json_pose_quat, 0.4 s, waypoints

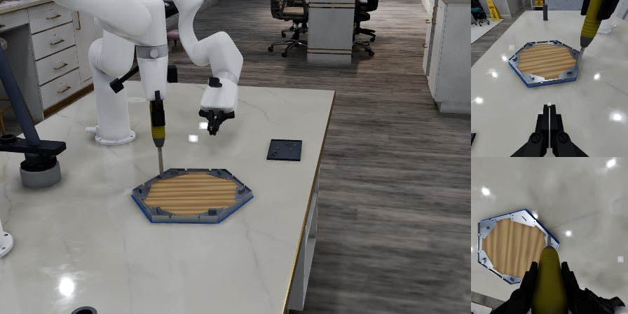R 315 67 184, 0 0 -100, -45 89 0, 34. L 408 255 93, 0 -85 -53, -100 0 0, 2. Camera 814 -1153 620, -22 89 -39, 97 23 -2
{"right": {"position": [0.315, 0.067, 0.184], "rotation": [0.002, -0.233, 0.973, 0.002], "gripper": 0.034}, "left": {"position": [0.408, 0.255, 0.093], "rotation": [0.344, 0.618, -0.618, 0.344], "gripper": 0.002}}

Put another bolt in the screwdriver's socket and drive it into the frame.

{"right": {"position": [0.315, 0.067, 0.183], "rotation": [0.001, -0.233, 0.972, 0.000], "gripper": 0.000}, "left": {"gripper": 0.000}}
